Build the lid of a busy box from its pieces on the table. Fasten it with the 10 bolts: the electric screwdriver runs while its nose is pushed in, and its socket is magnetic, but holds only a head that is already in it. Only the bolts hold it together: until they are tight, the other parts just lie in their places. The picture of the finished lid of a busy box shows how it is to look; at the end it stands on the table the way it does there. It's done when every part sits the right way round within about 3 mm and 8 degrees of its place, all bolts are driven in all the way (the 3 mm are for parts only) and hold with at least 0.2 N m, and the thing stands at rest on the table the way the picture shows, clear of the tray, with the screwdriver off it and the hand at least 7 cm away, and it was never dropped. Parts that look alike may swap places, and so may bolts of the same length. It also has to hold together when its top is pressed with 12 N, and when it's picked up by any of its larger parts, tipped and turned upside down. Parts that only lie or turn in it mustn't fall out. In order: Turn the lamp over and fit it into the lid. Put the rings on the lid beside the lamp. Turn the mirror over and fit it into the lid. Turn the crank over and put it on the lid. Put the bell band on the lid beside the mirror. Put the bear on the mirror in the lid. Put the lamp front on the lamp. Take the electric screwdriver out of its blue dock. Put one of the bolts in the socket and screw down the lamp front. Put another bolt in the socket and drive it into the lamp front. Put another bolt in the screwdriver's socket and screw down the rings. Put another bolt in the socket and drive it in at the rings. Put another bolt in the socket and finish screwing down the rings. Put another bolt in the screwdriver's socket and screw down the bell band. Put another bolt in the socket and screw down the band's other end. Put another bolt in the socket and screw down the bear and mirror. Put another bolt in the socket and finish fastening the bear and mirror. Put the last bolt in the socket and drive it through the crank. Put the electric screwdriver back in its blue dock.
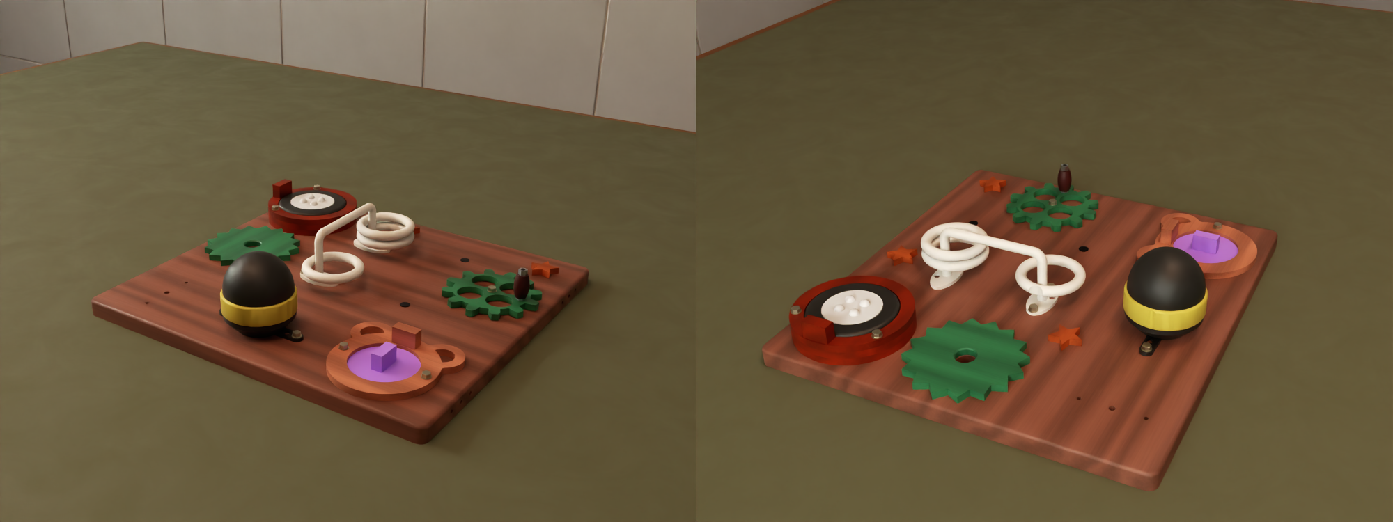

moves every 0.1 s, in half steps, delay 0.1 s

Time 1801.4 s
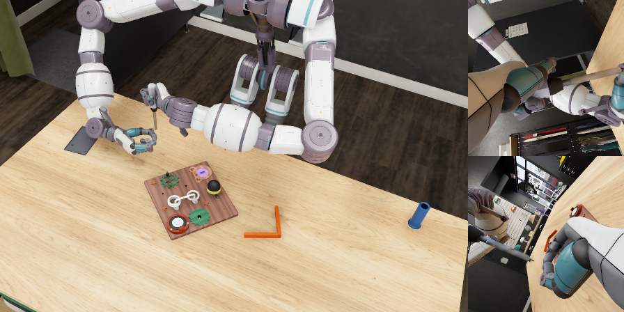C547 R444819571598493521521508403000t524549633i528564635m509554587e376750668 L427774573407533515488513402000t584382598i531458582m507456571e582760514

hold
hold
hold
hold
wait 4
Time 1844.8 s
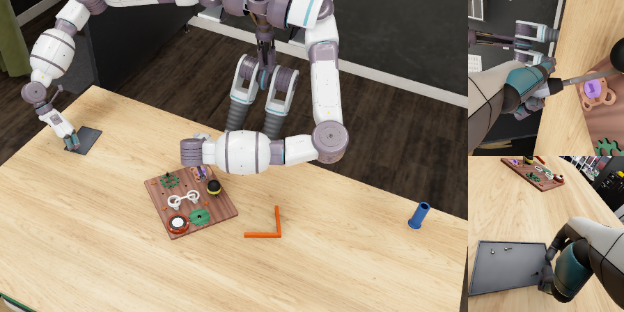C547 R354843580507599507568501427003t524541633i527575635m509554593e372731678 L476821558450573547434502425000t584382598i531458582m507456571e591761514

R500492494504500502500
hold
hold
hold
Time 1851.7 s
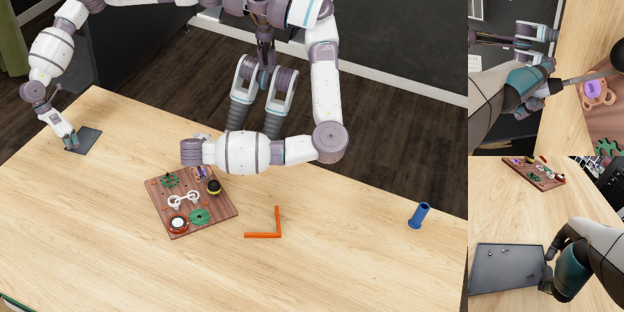C547 R354840580506599509571503429003t524541633i527575635m509554593e371729677 L476821558450573547434502425000t584382598i531458582m507456571e591761514

R498428502500468500500
R498420502500462498500
R498430506502460498500
R500450510502460500500
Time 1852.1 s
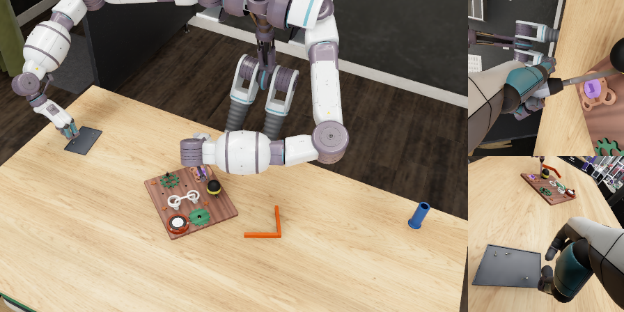C547 R354825580504600509585502448003t524541633i527575635m509554593e370726676 L476821558450573547434502425000t584382598i531458582m507456571e591761514

R500496510502460500500
R500546508502460498500
R500576506502460498500
R500578502502464500500e504528440
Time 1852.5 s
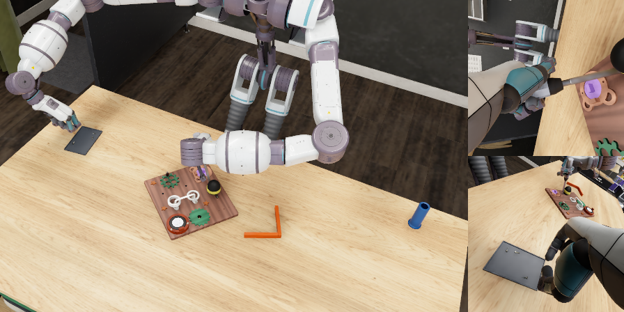C547 R354827583501599510596502474003t524541633i527575635m509554593e371729668 L477821559450573547434502425000t584382598i531458582m507456571e591761514

R500564502502470502500 Le498492498
R502550502502476502500
R502534504500484502500
R502524502500490500500
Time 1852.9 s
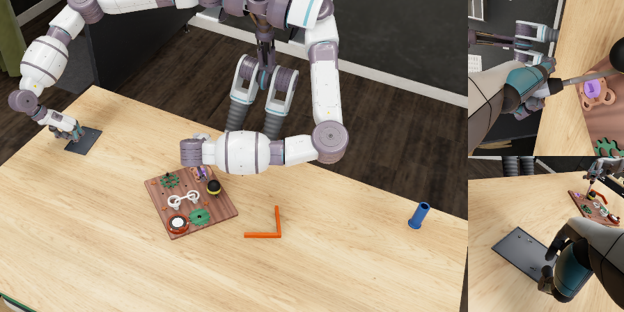C547 R354840583499599511600502494003t524541633i527575635m509554593e372733660 L476821558450573547434502425000t584382598i531458582m507456571e591760514

R498510500500494500500
R500504498
hold
hold
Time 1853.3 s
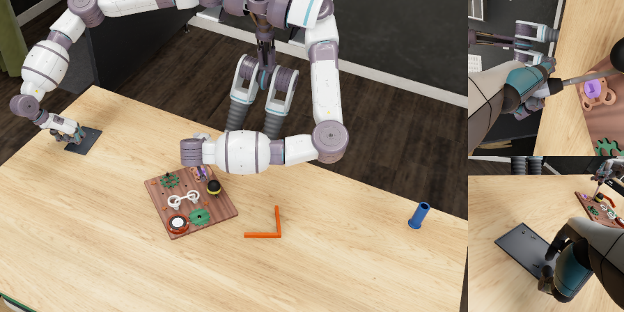C547 R354842583499599510600502497003t524541633i527575635m509554593e372734658 L476821558450573547434502425000t584382598i531458582m507456571e591760514

hold
hold
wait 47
R500502502
R500506506500502498500
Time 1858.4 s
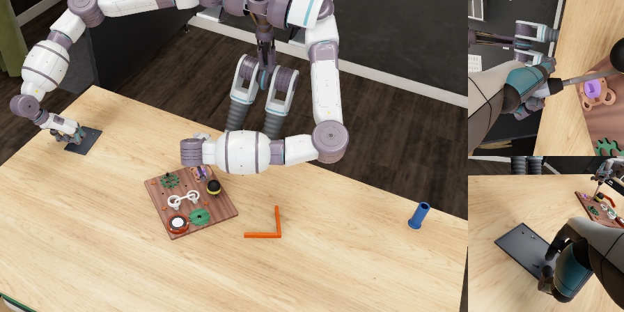C547 R354842583498599511600502497003t524541633i527575635m509554593e372734658 L476821558450573547434502425000t584382598i531458582m507456571e591760514

R500512510500502494500
R500516514500502492500
R500516510
R500516506
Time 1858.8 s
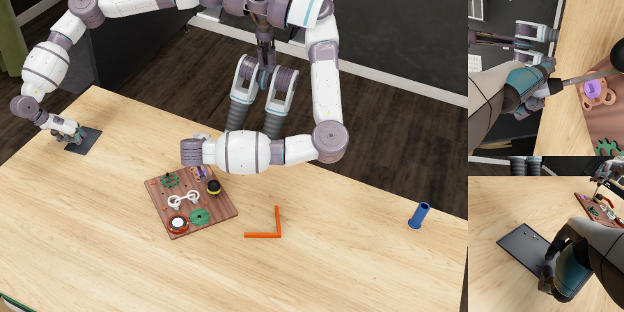C547 R354844585503599511600498496003t524541633i527575635m509554593e372736658 L476821558450573547434502425000t584382598i531458582m507456571e591760514

R500514502500500498500
R498510502
R498506500
R500504500
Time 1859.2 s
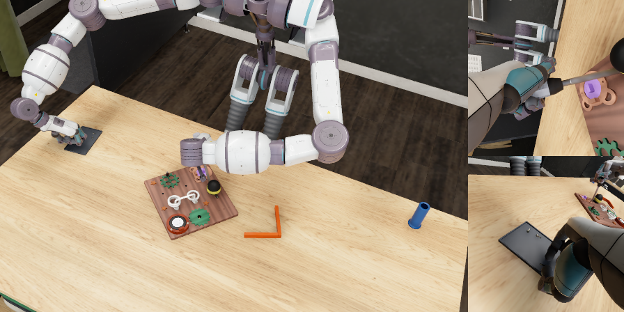C547 R354847585504599511600497496003t524541633i527575635m509554593e373738657 L476821558450573547434502425000t584382598i531458582m507456571e591760514

hold
Rt500502500i500498500
Rt500505500i500495500
hold
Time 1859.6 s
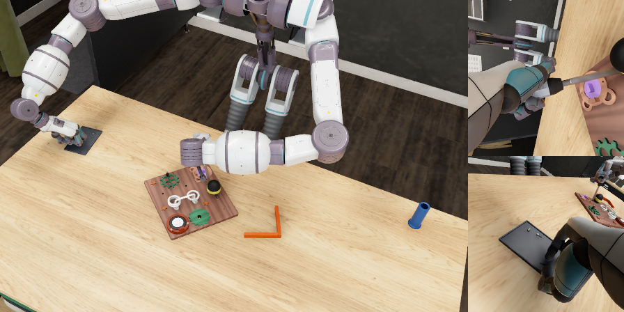C547 R354847585504599511600497496001t524542633i527574635m509554593e373738657 L476821558450573547434502425000t584382598i531458582m507456571e591760514

Rt500504500i501495500
Rt500503500i501495500
Rt500503500i501495500
Rt500503500i500497500
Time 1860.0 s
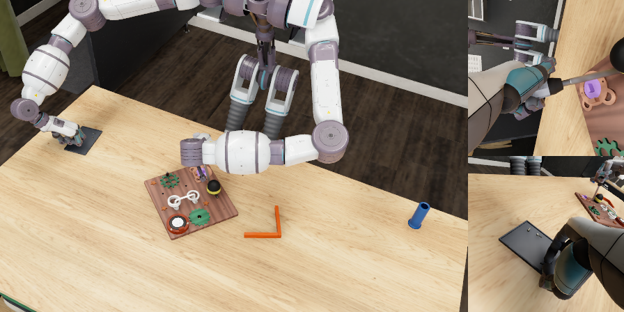C547 R354847585504599511600497496000t524547633i528567636m509554593e373738657 L476821558450573547434502425000t584382598i531458582m507456571e591760514

Rt500504500
Rt500501499i500498499m500500499
Rt501501499i501497498m500500497
Rt501501499m500499496
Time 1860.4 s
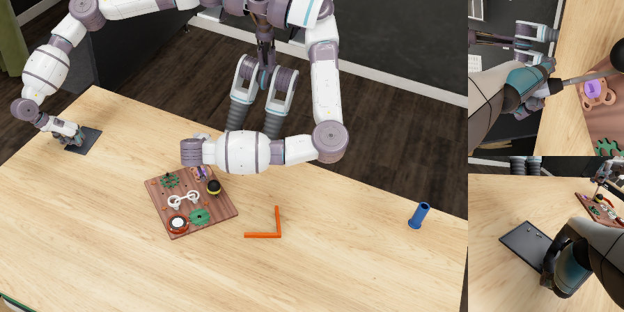C547 R354847585504599511600497496000t524549633i528566636m509554593e373738657 L476821558450573547434502425000t584382598i531458582m507456571e591760514

Rm500500496
R502502500t500502499m500500496
R506502500m500500497
R510500500m500501497
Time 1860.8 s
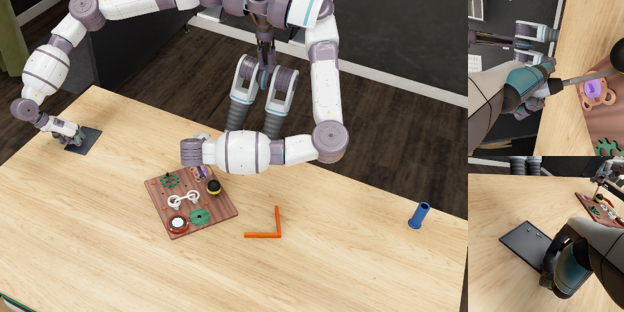C547 R354847585504599511600497496000t524549633i528565635m509554587e373738657 L476821558450573547434502425000t584382598i531458582m507456571e591760514

R510500500
R512500500
R510500500
R510500500
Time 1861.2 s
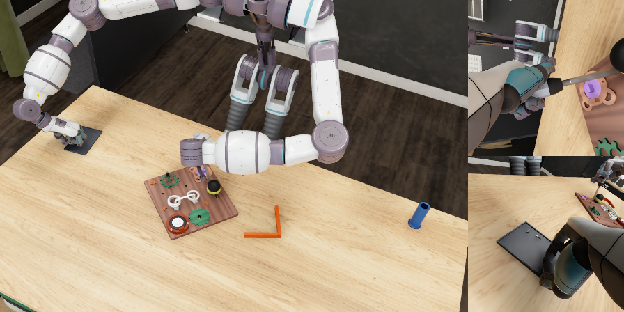C547 R356847585503599511600497496000t524549633i528565635m509555585e373737658 L476821558450573547434502425000t584382598i531458582m507456571e591760514

R508500500
R506500500
Rt500499500i499501500m500499501
Rt500495500i499506500m500499505
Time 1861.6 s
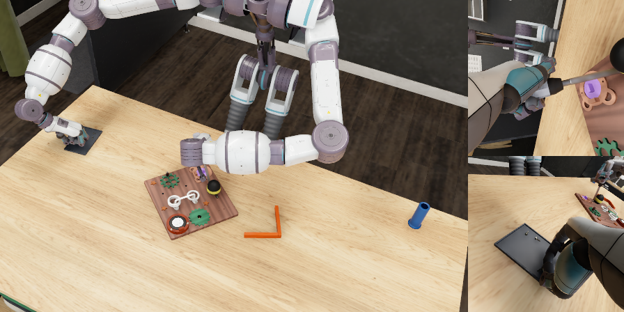C547 R358847585503599511600497496000t524549633i528565635m509555585e373737659 L476821558450573547434502425000t584382598i531458582m507456571e591760514

Rt500493500i499509500m500500507
Ri499508500m500500503
Rm500500503
hold
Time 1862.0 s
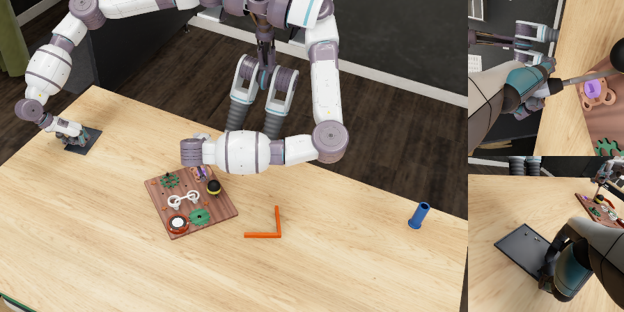C547 R358847585504599511600497496002t524542633i527574635m509554590e373737659 L476821558450573547434502425000t584382598i531458582m507456571e591760514

hold
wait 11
R500498500
R500494498
R500488498500500502500
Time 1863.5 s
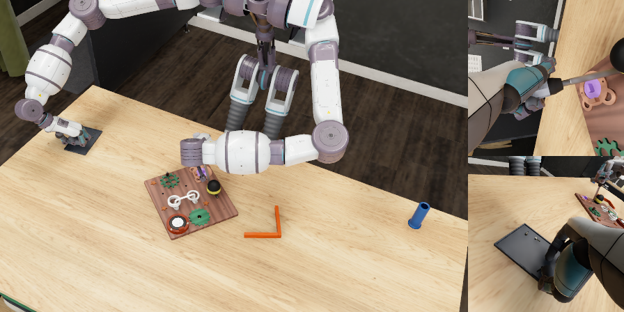C547 R358847585504599511600497496003t524542633i527575635m509554592e373737659 L476821558450573547434502425000t584382598i531458582m507456571e591760514

R500482496500500504500
R500478490500498506500
R500478486500498506500
R500484490500498506500
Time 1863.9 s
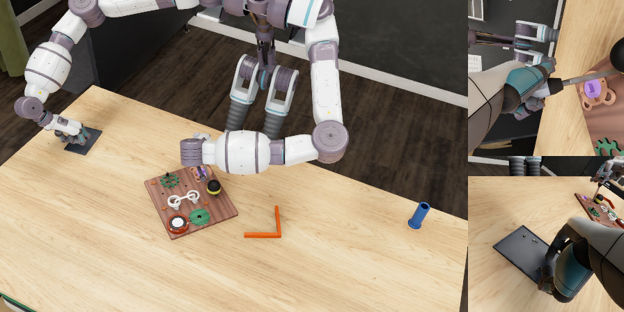C547 R357844584500599511600500497003t524542633i527575635m509554592e372735660 L476821558450573547434502425000t584382598i531458582m507456571e591760514

R500492494
R500496498
hold
hold
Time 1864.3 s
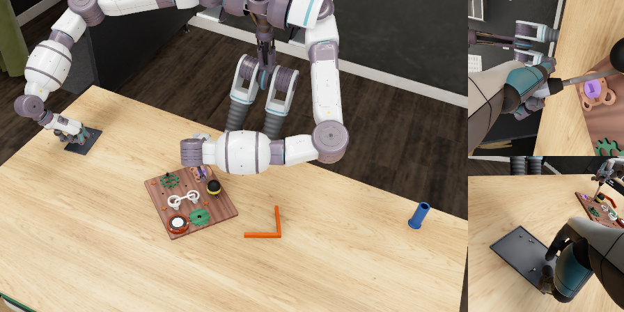C547 R357842583498599511600502497003t524542633i527575635m509554592e372734660 L476821558450573547434502425000t584382598i531458582m507456571e591760514

hold
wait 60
R500498500
R500492500500496500500
R500482502500490500500
